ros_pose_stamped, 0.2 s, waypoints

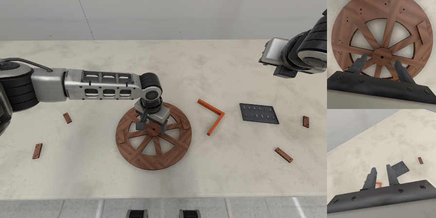R 466 -311 295, 68 -31 -66, -41 -91 0, 29. L 407 39 50, 0 0 -100, 52 85 0, 78. Base. Head 0 53. Camera 114 0 546, 60 0 -80, 0 -100 0
right_pose: {position: {x: 0.4656, y: -0.3114, z: 0.2946}, orientation: {x: 0.892, y: -0.189, z: 0.401, w: 0.087}}
right_gripper: {position: 0.0285}
left_pose: {position: {x: 0.4070, y: 0.0386, z: 0.0496}, orientation: {x: -0.271, y: -0.962, z: 0.000, w: 0.000}}
left_gripper: {position: 0.0783}
base: {forward: 0.0000, left: 0.0000, turn_left: 0.000}
head: {pan: 0.001, tilt: 0.925}

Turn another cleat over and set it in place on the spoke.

right_pose: {position: {x: 0.4663, y: -0.3108, z: 0.2948}, orientation: {x: 0.892, y: -0.187, z: 0.401, w: 0.086}}
left_pose: {position: {x: 0.4063, y: 0.0391, z: 0.0534}, orientation: {x: -0.263, y: -0.965, z: 0.000, w: -0.001}}
base: {forward: -0.0001, left: 0.0000, turn_left: 0.000}
head: {pan: -0.015, tilt: 0.925}
